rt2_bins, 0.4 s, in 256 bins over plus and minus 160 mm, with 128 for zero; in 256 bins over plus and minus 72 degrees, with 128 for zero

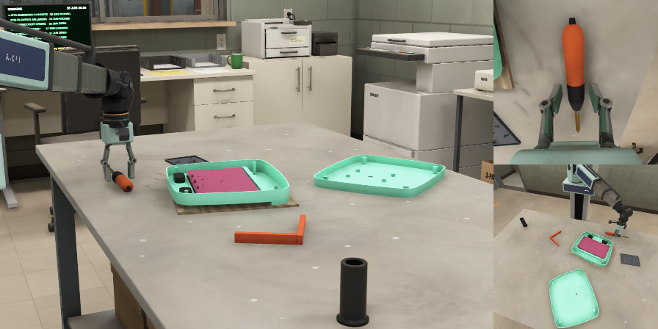R 480 508 27, 0 0 -100, -100 2 0, 48. Base. Camera 56 -1239 473, 40 89 -23, 91 -41 -1

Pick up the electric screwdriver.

0 128 128 125 128 128 128 129 128 128 128
